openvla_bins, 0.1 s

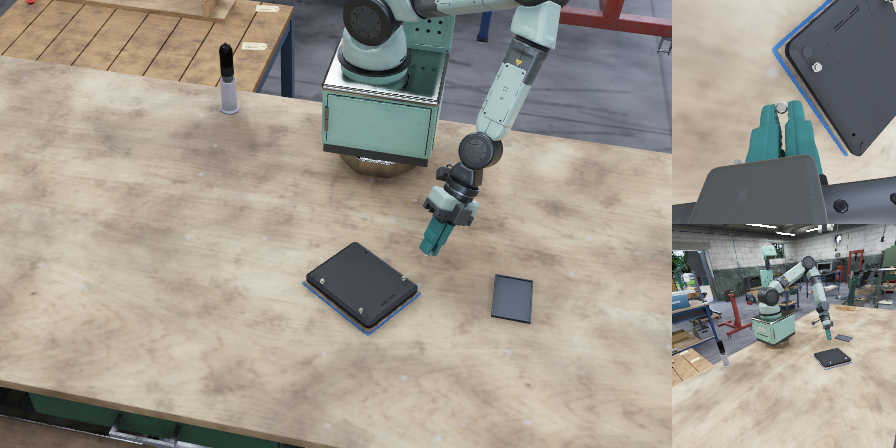R 190 47 1655, -41 85 33, -82 -17 -55, 8. Camera 1249, 3 -72 -69

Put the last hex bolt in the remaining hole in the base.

117 125 130 115 152 138 17
